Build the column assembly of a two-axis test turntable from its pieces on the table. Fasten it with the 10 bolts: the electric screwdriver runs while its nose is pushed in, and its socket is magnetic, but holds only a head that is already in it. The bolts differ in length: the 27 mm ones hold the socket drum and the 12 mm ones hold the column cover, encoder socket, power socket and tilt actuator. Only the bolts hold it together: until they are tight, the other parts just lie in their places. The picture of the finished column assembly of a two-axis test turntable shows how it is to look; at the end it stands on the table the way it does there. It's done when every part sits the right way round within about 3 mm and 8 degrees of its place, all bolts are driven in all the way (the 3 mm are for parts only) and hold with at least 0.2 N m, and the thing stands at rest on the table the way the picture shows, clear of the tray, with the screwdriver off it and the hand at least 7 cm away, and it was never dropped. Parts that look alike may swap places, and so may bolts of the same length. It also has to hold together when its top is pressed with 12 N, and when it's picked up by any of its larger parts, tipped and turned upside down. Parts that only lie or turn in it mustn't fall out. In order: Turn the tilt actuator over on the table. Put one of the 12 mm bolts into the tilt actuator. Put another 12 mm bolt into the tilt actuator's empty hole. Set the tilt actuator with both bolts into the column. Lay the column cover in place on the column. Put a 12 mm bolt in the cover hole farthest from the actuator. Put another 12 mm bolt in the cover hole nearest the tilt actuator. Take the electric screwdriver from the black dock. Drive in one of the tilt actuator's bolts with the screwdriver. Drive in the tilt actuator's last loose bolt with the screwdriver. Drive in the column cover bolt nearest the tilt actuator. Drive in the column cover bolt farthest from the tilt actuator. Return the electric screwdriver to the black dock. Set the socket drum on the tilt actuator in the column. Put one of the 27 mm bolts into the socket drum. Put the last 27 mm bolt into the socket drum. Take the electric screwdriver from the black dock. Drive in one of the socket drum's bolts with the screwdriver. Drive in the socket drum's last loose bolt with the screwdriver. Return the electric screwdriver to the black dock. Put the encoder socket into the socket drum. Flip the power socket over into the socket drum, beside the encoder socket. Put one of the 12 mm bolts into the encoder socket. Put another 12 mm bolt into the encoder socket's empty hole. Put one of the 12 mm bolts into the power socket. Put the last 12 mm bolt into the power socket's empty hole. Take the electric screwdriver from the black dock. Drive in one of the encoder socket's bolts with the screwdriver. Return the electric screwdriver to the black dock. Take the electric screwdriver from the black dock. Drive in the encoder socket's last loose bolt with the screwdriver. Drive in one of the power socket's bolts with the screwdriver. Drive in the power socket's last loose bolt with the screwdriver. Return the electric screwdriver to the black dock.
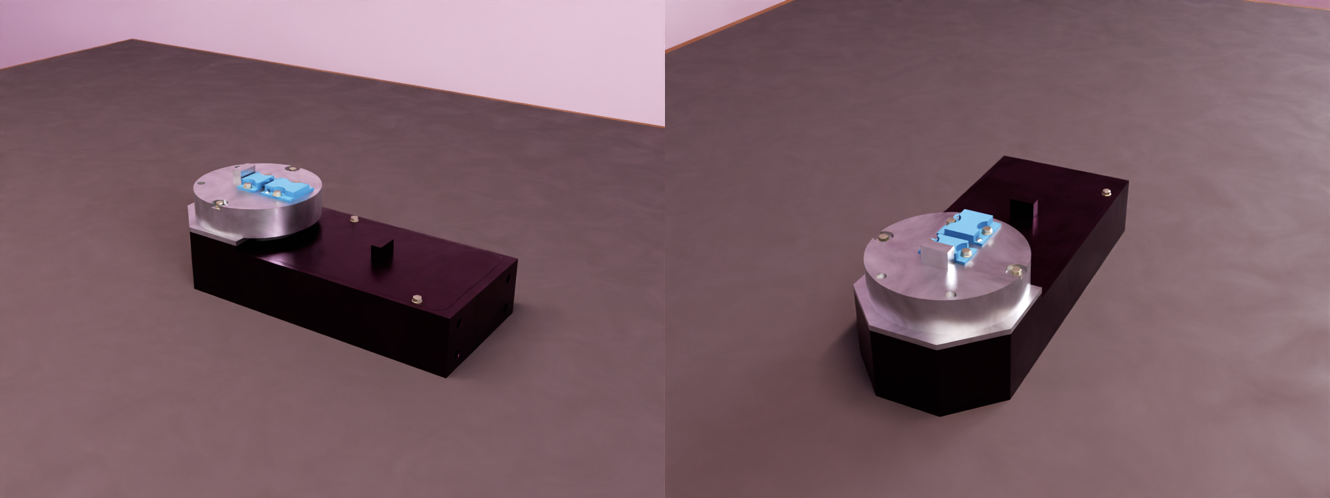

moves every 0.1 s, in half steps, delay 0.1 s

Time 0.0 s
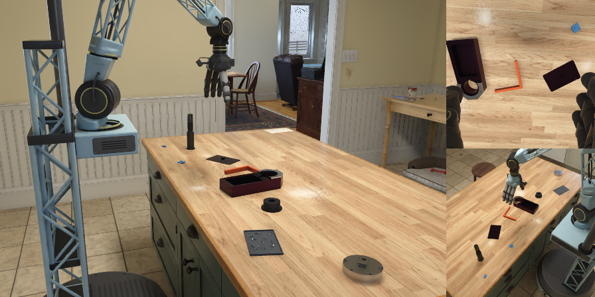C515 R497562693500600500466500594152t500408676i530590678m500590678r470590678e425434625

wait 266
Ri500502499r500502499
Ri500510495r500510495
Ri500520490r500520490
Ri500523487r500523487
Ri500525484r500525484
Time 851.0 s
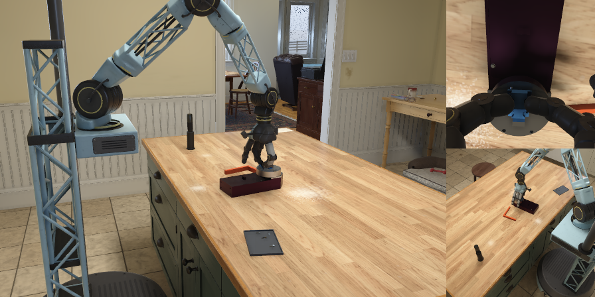C515 R542627652501600500455501589012t500480658i530598675m500515661r470598675e483469608

R500492500
R500496500
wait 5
Rm500492496
hold
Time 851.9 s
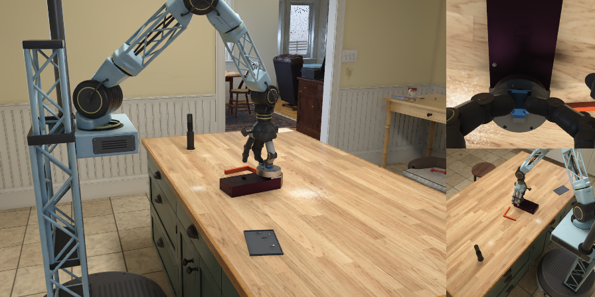C515 R542625652501600500455501589012t500480658i530594676m500515661r470595676e482468607

hold
hold
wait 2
R497500499502500499500
R496500500501500497500
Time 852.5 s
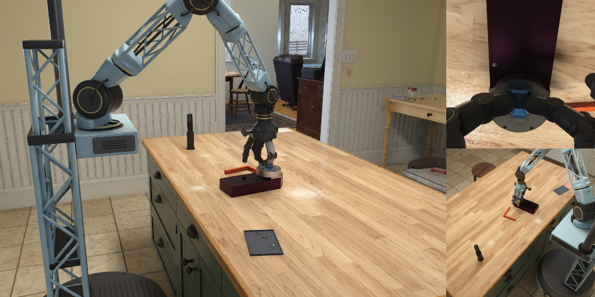C515 R542625652501600500455501589012t500480658i530594676m500515661r470595676e482468607

R497500499501500497500
hold
hold
R499500498
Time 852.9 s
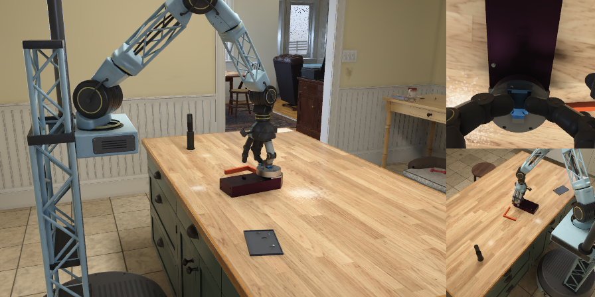C515 R541625652502600500455501589012t500480658i530594676m500515661r470595676e481467608

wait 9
Rt500504498
R500504500
R499510498
R499512498500498500500
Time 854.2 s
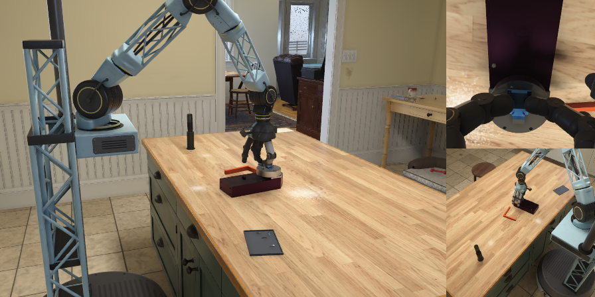C515 R541626652502600500455501589012t500480658i530594676m500515661r470595676e481467608

R497512499
R497510499
R500508500499500503500
R503504501498500504500
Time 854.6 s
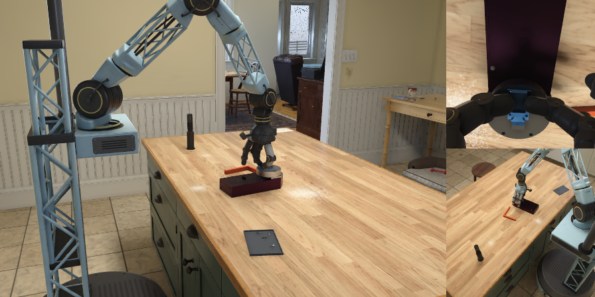C515 R541628652502600500454501589012t500480659i530594676m500515661r470595676e483468608

R506502501498500504500
R506502501
R506502501
R502502499502500496500
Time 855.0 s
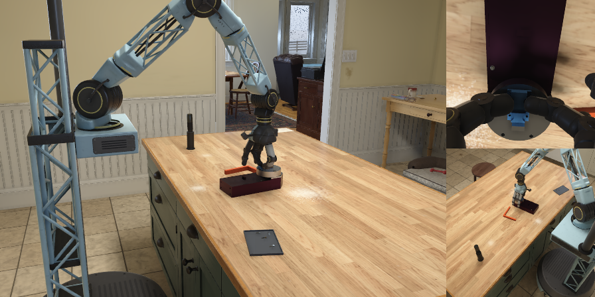C515 R541629652500600499454501589012t500479659i530594676m500515660r470595676e484470608

R498502497505500490500
R494500494505500490500
hold
R499502498498500504500
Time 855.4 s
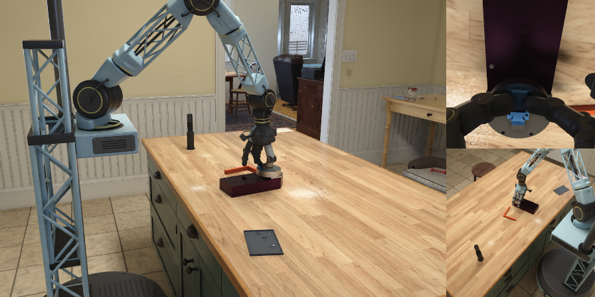C515 R541629652505600502454501589012t500480658i530594676m500515661r470595676e482468608

R502502503495500510500
R503502505495500510500
R503502505
R501502502500500500500
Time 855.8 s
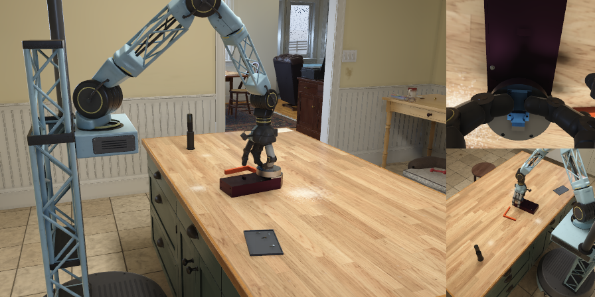C515 R541629652500600499454501589012t500480658i530594676m500515661r470595676e484470608

R499502498504500495500
R498500497
R498500497501500497500
hold
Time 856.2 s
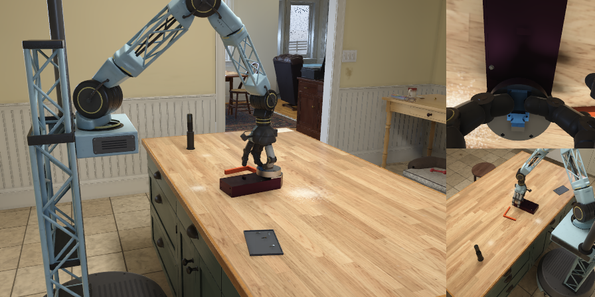C515 R541629652502600501454500589012t500480659i530594676m500515661r470595676e484469608

hold
hold
hold
hold
hold
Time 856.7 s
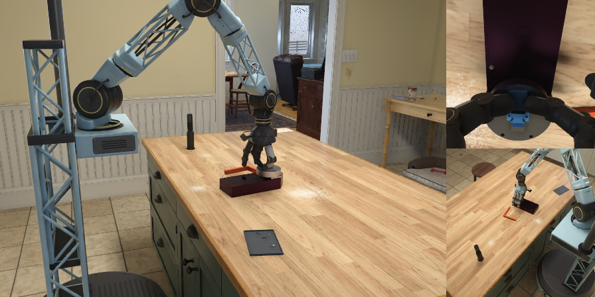C515 R541629652502600500454501589012t500480659i530594676m500515661r470595676e484469608

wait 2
R500500500
hold
Rt500502499m500496498
Rt500501500m500499500
Rt500499500m500501500
hold
Rt500498500m500502500
Rt500498500m500502500
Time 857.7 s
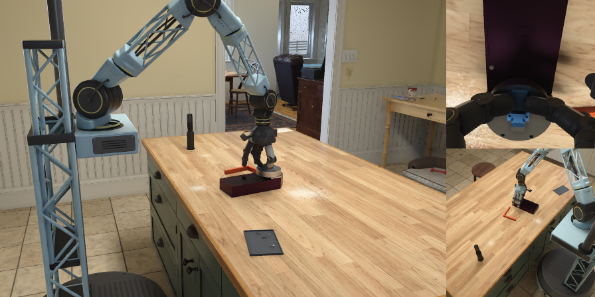C515 R541630652502600500454501589013t500479659i530594676m500515661r470595676e484469608

Rt500495500i500509496m500507500r500509496
Rt500494499i500517491m500507499r500519490
Rt500496499i500517491r500520489
Rt500499500i500516489r500516489
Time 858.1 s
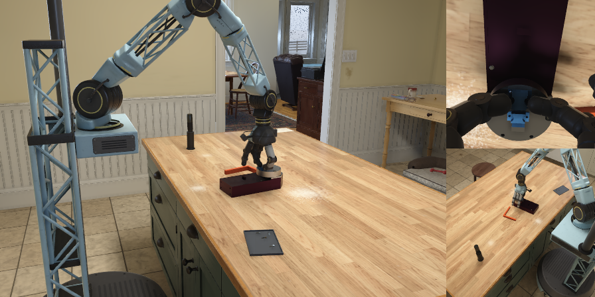C515 R541630652502600500454501589022t500475658i530602673m500521661r470603673e484469608

Ri500515489r500511491
Ri500512491r500509493
R498496501r500507494
R498486501i500503497
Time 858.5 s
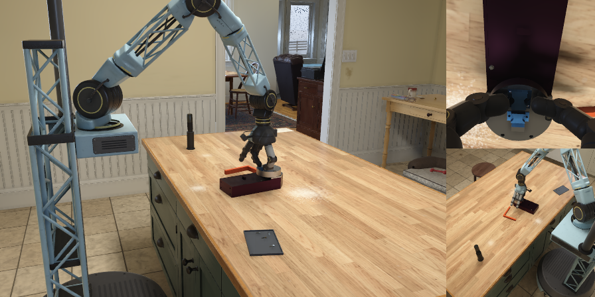C515 R541630652502600500454501589026t500474658i530622660m500523660r470620661e484469608

R498476501r500502498
R500466500
R501466502i500504496
R500472500
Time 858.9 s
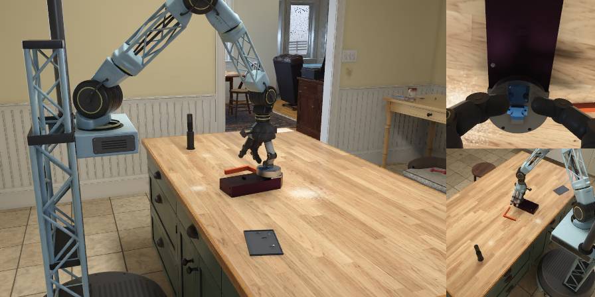C515 R541625653502600500454501589026t500474658i530621660m500523660r470624657e481467608

R500482500
hold
R500498500
hold
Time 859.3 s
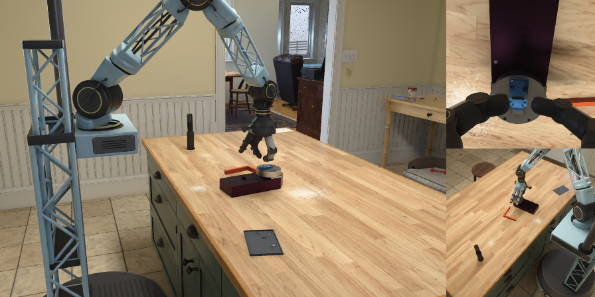C515 R541621653502600500454501589026t500474658i530622660m500523660r470624657e479464607

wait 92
R501498497
R500494493500502500500
R500492481t500503499i500503497m500497500e494496483
R500492465500502500500t500507499m500494500
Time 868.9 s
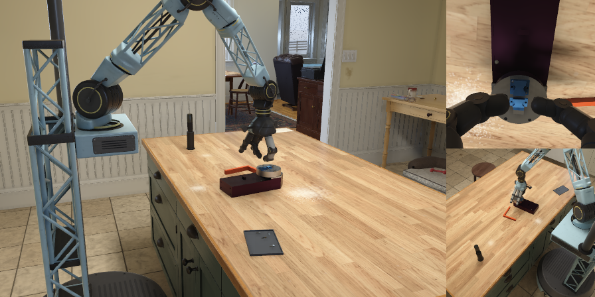C515 R541620652502600500454501589026t500474658i530622660m500523660r470624657e478464606

R500496446500502500500t500510499m500491500
R497502427500504500500t500501499i500503497m500499499r500500501
R496508413500504500500t500502499i500501499m500496498r500495505
R498516405500504500500t500502499i500496504m500496498r500493506
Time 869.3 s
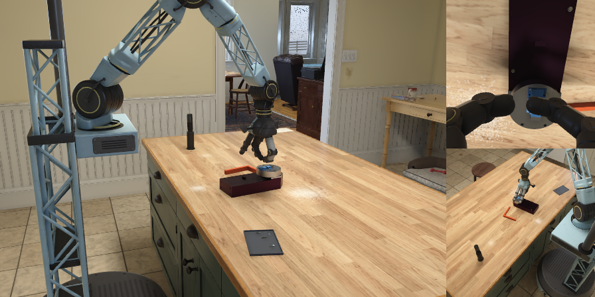C515 R541620641502600500456501590012t500481658i530621660m500517660r470625657e476463600

R498520402500504500500t500503499i500493506r500491508
R500518401501506502500i500492506r500491507
R500516401500506500500t500503499i500492506m500497499r500492506
R500516401498506501500i500493505r500492506
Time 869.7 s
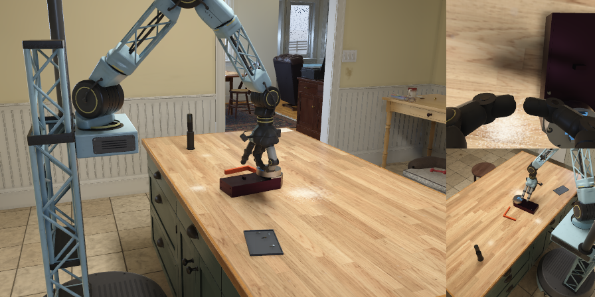C515 R541623621502600501459500591007t500482657i530614666m500513658r470616664e474464589

R498518402498504501500m500498500r500492505
R498520402500504500500t500502500i500498501m500498500
R496522402500506500500t500502500m500498500r500498501
R497520403t500502500i500499500m500498500r500496502
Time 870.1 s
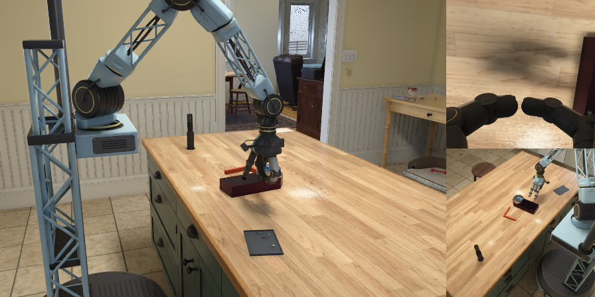C515 R540627600501600500462500593003t500484656i530608670m500511658r470606671e472466578

R498520405498504501500t500502500i500496502m500498500r500495503
R497518403498506501500t500499502i500513490m500503503r500515489
R497518403500506500500i500515489
R497518403499504498500i500515489
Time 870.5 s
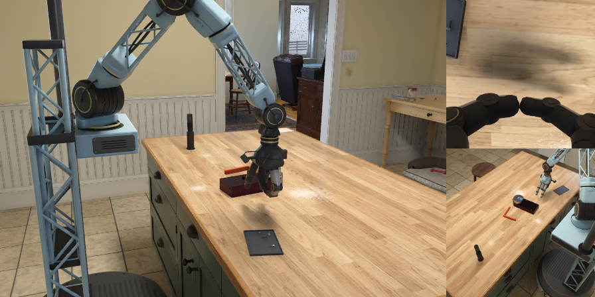C515 R540631580500600500466500594000t500486657i530607670m500509658r470605672e470470567

R497518401499504498500i500510492r500510492e484524444
R498518402500506500500m500501500r500506495
R498518402500506500500
R498518405498504501500
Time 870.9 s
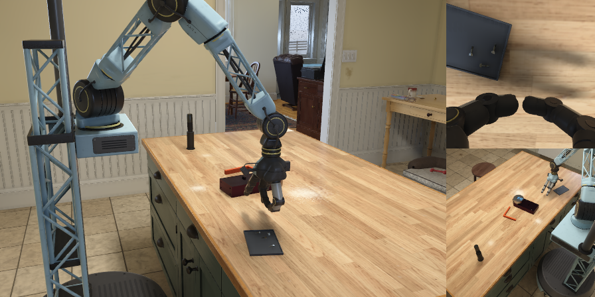C515 R539635559501600500469500595004t500485658i530624658m500513660r470624658e467475555

R498518405498504501500
R498520405499506498500
R496524411499506498500
R497524427
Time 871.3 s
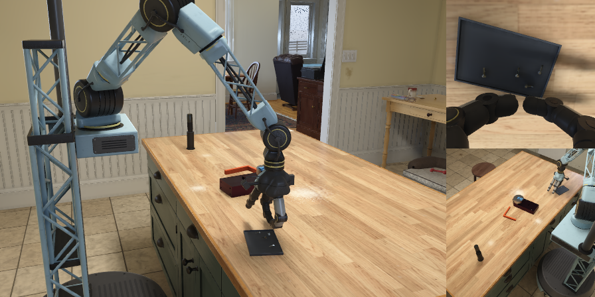C515 R539639539500600500473500596005t500485658i530625657m500513660r470624658e464482544

R497522445498502501500
R500518465
R500514481
hold
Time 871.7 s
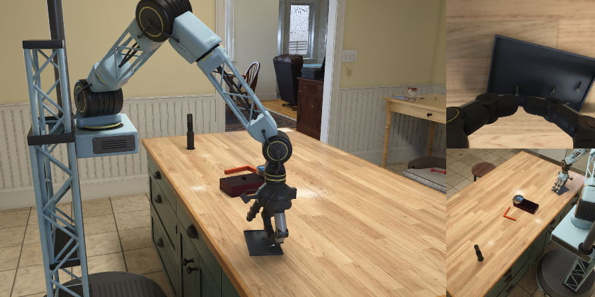C515 R538644526500600500474500597005t500485658i530625657m500513660r470624658e463488538

hold
hold
hold
hold
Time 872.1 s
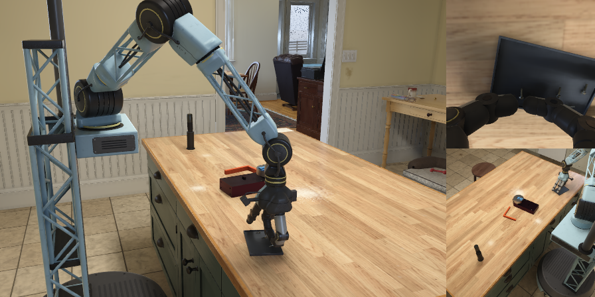C515 R538645525500600500474500597005t500485658i530625657m500513660r470624658e463488538

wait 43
R501502502
R501506502
R503510501500498500500
R503514501
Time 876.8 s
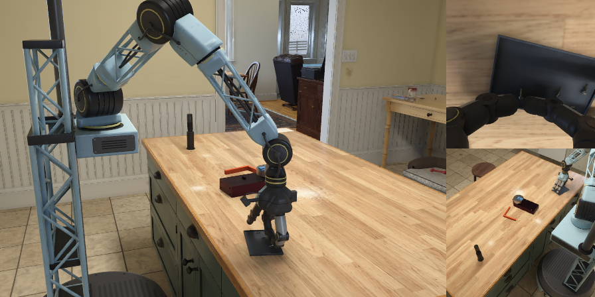C515 R539646526500600500474500597005t500485658i530625657m500513660r470624658e464489538

R501514502
R500510500
R500504500
R500502500500498500500
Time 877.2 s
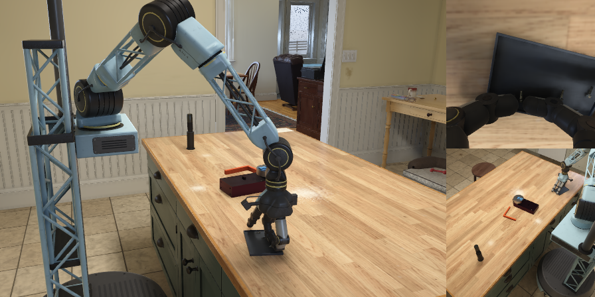C515 R539648526500600500473500596005t500485658i530625657m500513660r470624658e465491538

hold
hold
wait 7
R498498501
hold
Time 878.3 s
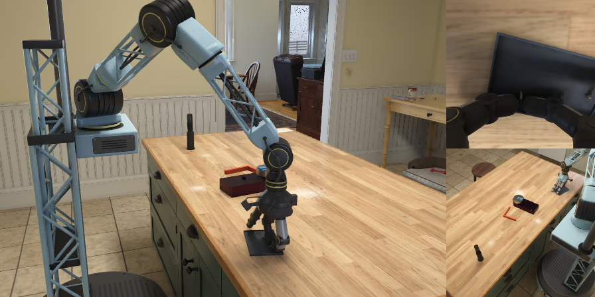C515 R539648526500600500473500596005t500485658i530625657m500513660r470624658e465491537

hold
hold
hold
hold
hold
hold
hold
hold
hold
R498500501
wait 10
Rt500501500m500499500
Rt500505500m500495500
hold
Rt500505500m500495500
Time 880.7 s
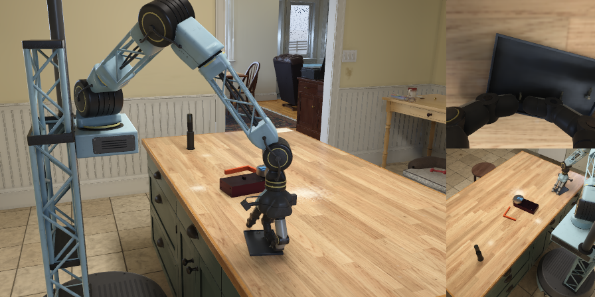C515 R539648526500600500473500596003t500486658i530625657m500512660r470624658e465491538

Rt500501499i500499500m500498499
Ri500497503m500497498r500498502
R500502500i500495504r500497503
Ri500493506r500496503
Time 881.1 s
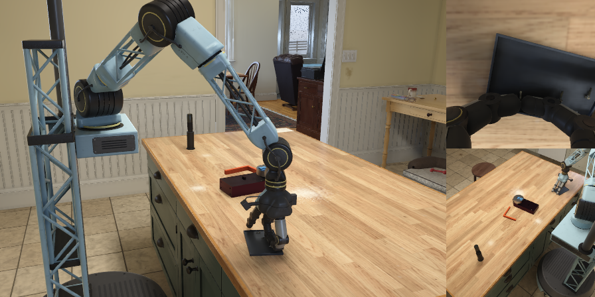C515 R539648526500600500473500596000t500488659i530624658m500510661r470623658e465491538

Ri500495504r500496503
R500498500
R499496498r500495504
R500492500r500495504
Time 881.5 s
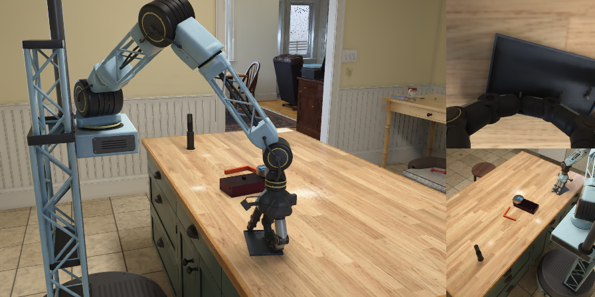C515 R539648526500600500473500596000t500487658i530617664m500510660r470619662e465491537

R500490500
R500490500
R500492500
R500494500
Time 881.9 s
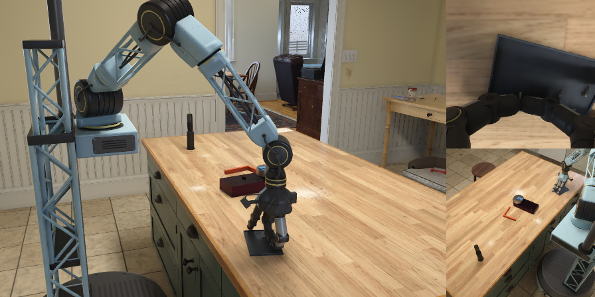C515 R539646526500600500473500596000t500487658i530615665m500510660r470614666e464489538

hold
hold
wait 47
R499498503500502500500
R500494504500504500500
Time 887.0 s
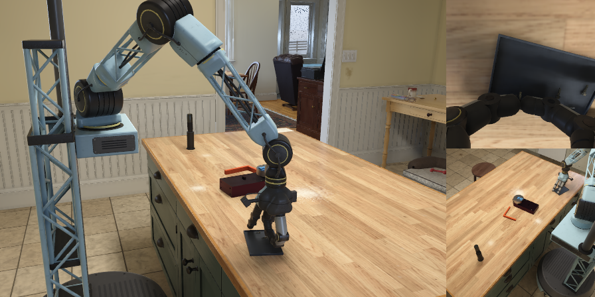C515 R539646526500600500473500596000t500487658i530614666m500510660r470614666e464489538

R500488512502508499500
R501482528502518499500
R502480546501532497500
R504478568502544496500
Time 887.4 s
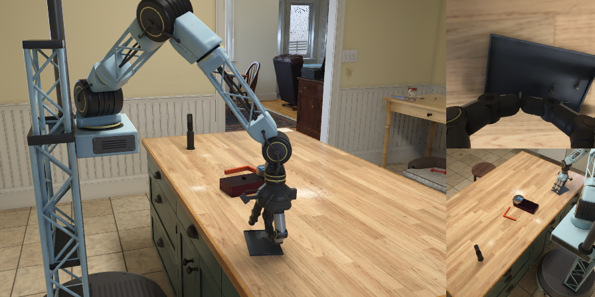C515 R538643528500600501480499598000t500487658i530614666m500510660r470614666e464487540

R505480581503554498500
R506480586503560498500
R508480582502564496500
R506482571503564493500
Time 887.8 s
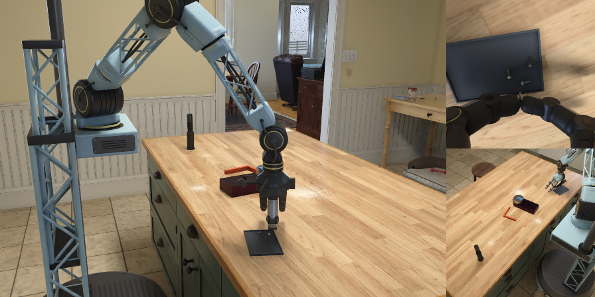C515 R540639544503600501517498598000t500487658i530614666m500510660r470614666e468478552

R505486561503564493500
R503490555501566494500
R503490550500566496500
R502490548500564496500
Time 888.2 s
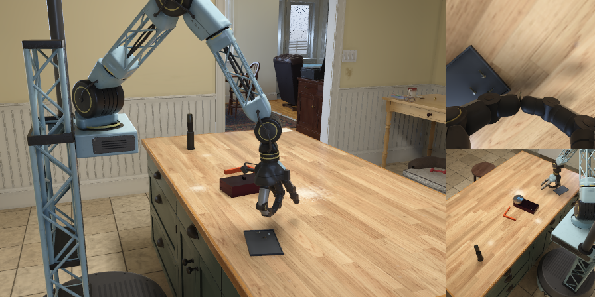C515 R541636558508600500561495579000t500487658i530614666m500510660r470614666e472471568

R501492544499564494500
R501492544497562495500
R503490547497558495500
R504488545498556497500
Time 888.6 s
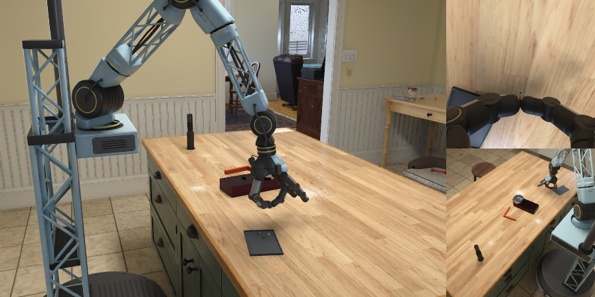C515 R541635567511599494590492542000t500487658i530614666m500510660r470614666e476467586

R502490541496556498500e512494589
R505492542496556498500e512496584
R504492545493558497500e510498581
R505490542493558497500
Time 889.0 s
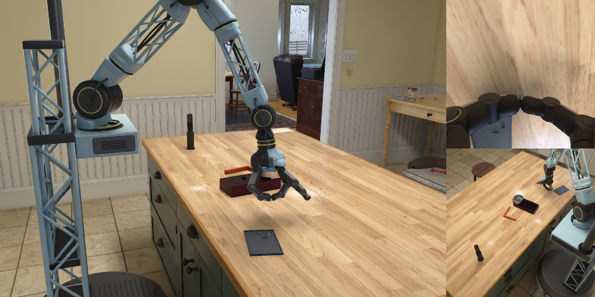C515 R542632576511599488599490502000t500487658i530614666m500510660r470614666e479465604

R505492542494556499500
R506492543494556499500
R504492545493560500500
R503492547493562500500
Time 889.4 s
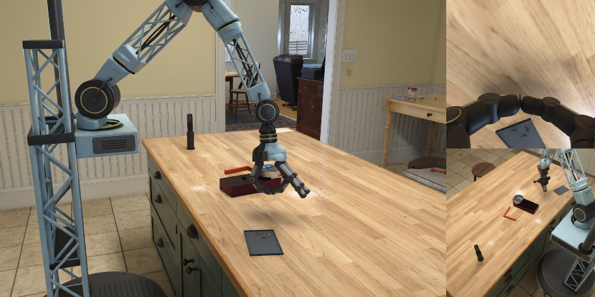C515 R543631585506598481591487461000t500487658i530614666m500510660r470614666e481466622

R506492548494562501500
R507490545494562501500
R507492545494562501500
R507492545494562501500
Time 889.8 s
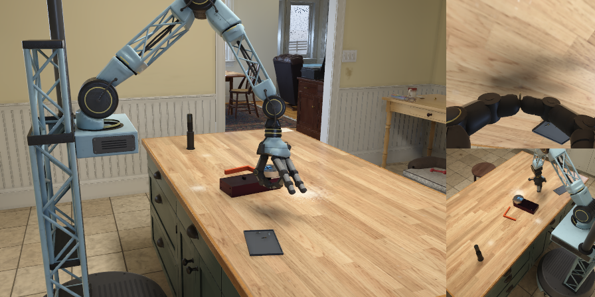C515 R544629595495597477564485425000t500487658i530614666m500510660r470614666e482470641

R506492543493560504500
R506492541496560505500
R506492541496560505500
R506492541496560505500
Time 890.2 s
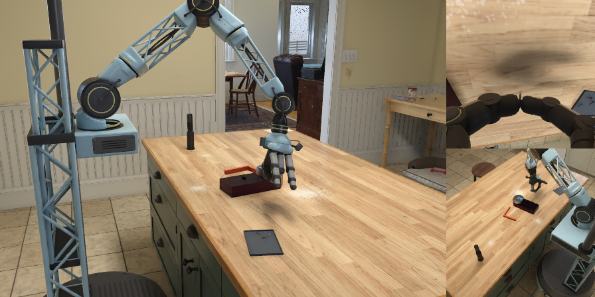C515 R545627604483596477525482405000t500487658i530614666m500510660r470614666e484477653

R507492542496560505500
R506492541499560506500
R505492539499560506500
R504494537499560506500
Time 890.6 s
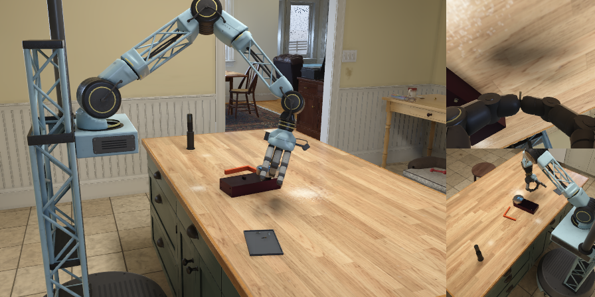C515 R546625613472595485482479404000t500487658i530614666m500510660r470614666e486483659

R503494538499560506500
R503494538501558506500
R504494537504556507500
R505492535507552507500
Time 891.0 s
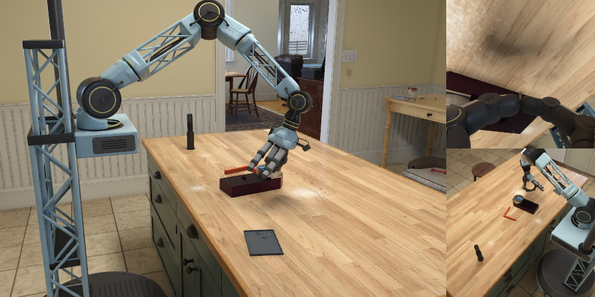C515 R547623622464593498443476421000t500487658i530614666m500510660r470614666e488487661

R506492532511546510500
R504494530516538511500
R504496530522532512500
R503494528527526514500
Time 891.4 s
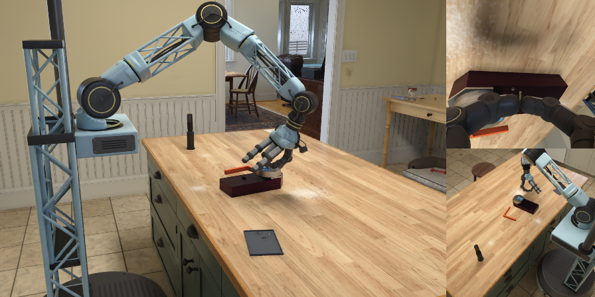C515 R547622630460590517421476443000t500487658i530614666m500510660r470614666e491489657

R502494527530524514500
R502494527532522513500
R502494527532522511500
R501496528533522508500
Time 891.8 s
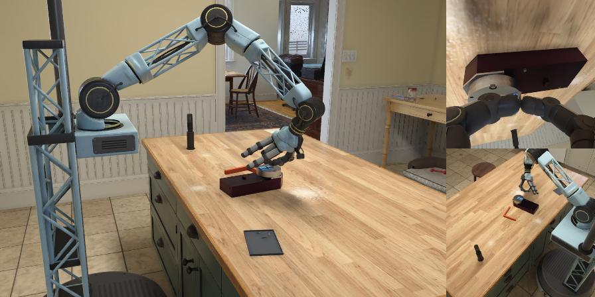C515 R548620637457581541414477454000t500487658i530614666m500510660r470614666e496492647

R500498526533522508500
R500496526533522508500
R501496528534522505500
R501496528534522502500e511510458
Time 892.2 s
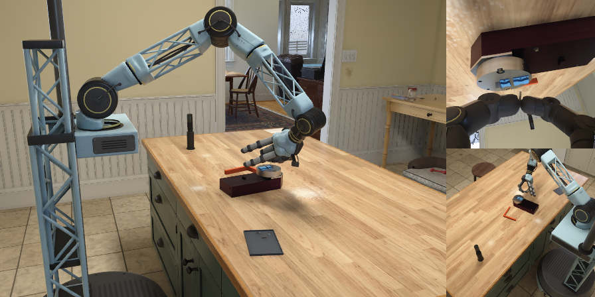C515 R548619643460566564409481464000t500487658i530614666m500510660r470614666e500494637

R499496529532520502500t500502499
R500500526530520503500
R502502522524516501500
R499508514519512500500
